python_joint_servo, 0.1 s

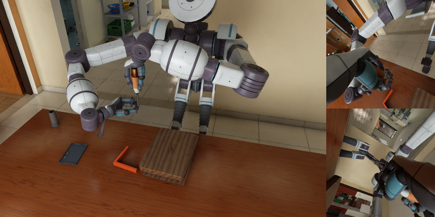R joints 107 57 -93 97 -11 107 -7, 522 -177 243, -35 94 -4, -93 -34 11, 0, tips 26 50 133, 28 66 136, 9 55 83. L joints 123 17 -74 104 -64 77 144, 525 -181 364, 4 3 -100, 56 83 5, 25, tips 21 -34 153, 34 -78 154, 8 -79 153. Torso joints 394. Base. Camera 1537 259 971, -79 -24 -56, -28 96 -2
right.servo_j([1.876, 1.002, -1.630, 1.689, -0.189, 1.860, -0.124])
right.gripper.move(0.000)
right.move_thumb(0.026, 0.050, 0.133)
right.move_index(0.028, 0.066, 0.136)
right.move_middle(0.009, 0.055, 0.083)
left.servo_j([2.155, 0.299, -1.294, 1.810, -1.118, 1.341, 2.515])
left.gripper.move(0.025)
left.move_thumb(0.021, -0.034, 0.153)
left.move_index(0.034, -0.078, 0.154)
left.move_middle(0.008, -0.079, 0.153)
torso.move(0.394)
base.move(0.000, 0.000, 0.000)

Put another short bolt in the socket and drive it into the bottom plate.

right.servo_j([1.878, 1.002, -1.630, 1.690, -0.189, 1.859, -0.121])
right.move_thumb(0.025, 0.053, 0.131)
right.move_index(0.028, 0.063, 0.134)
right.move_middle(0.009, 0.054, 0.083)
left.servo_j([2.159, 0.298, -1.290, 1.809, -1.112, 1.344, 2.518])
left.gripper.move(0.010)
left.move_thumb(0.024, -0.060, 0.145)
left.move_index(0.032, -0.067, 0.150)
left.move_middle(0.008, -0.069, 0.150)
